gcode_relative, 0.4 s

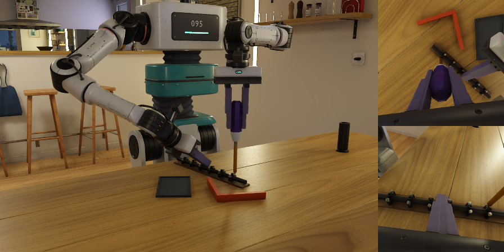R 370 -105 38, -14 79 -60, 98 17 0, 0. L 475 -72 176, 0 0 -100, -50 -87 0, 31. Base. Camera 1261 -707 379, -84 51 -20, 52 86 0

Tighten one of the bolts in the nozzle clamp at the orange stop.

T1 G91 G1 X0.0 Y0.0 Z0.0 A0.0 B0.0 C0.0 S0.2
T2 G91 G1 X0.3 Y-1.2 Z-5.6 A0.0 B0.0 C0.0 S0.0
